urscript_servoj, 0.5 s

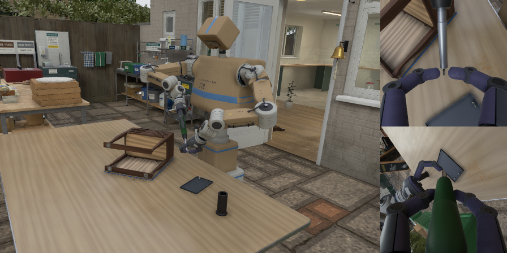R joints 84 17 -102 126 -37 -38 -50, 302 58 227, 26 68 -68, -57 -46 -68, 22, tips 0 -19 145, 0 20 146. L joints 49 51 -68 102 -53 7 114, 342 150 127, 0 -71 -71, -96 19 -19, 10, tips 0 15 130, 0 -13 130. Torso joints 556. Base. Camera 1124 1257 654, -56 -78 -28, -82 57 4
servoj([1.4671, 0.3014, -1.7883, 2.1995, -0.6411, -0.6639, -0.8708]) # right
rq_move(210) # right
set_thumb([0.000, -0.019, 0.145]) # right
set_index([0.000, 0.020, 0.146]) # right
servoj([0.8552, 0.8836, -1.1804, 1.7848, -0.9314, 0.1274, 1.9898]) # left
rq_move(234) # left
set_thumb([0.000, 0.015, 0.130]) # left
set_index([0.000, -0.013, 0.130]) # left
set_torso([0.556])
set_base([0.000, 0.000, 0.0000])

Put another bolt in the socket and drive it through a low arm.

servoj([1.4908, 0.3214, -1.7802, 2.2384, -0.6633, -0.6617, -0.8365]) # right
rq_move(240) # right
set_thumb([0.000, 0.008, 0.131]) # right
set_index([0.000, -0.019, 0.123]) # right
servoj([0.8956, 0.8961, -1.2291, 1.7828, -0.9600, 0.1023, 1.7444]) # left
rq_move(235) # left
set_thumb([0.000, 0.014, 0.130]) # left
set_base([0.000, 0.000, -0.0003])
